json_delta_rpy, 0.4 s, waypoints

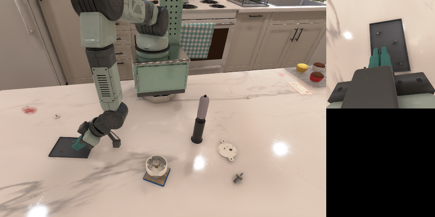R 343 -369 40, -13 -72 -68, -98 18 0, 6. Camera 847 -150 596, -76 16 -63, 19 98 2

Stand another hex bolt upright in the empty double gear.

{"arm": {"position": {"x": -4.9, "y": 125.3, "z": 101.2}, "rotation": {"roll": 5.3, "pitch": -3.5, "yaw": -2.4}, "grip": 0.00}}
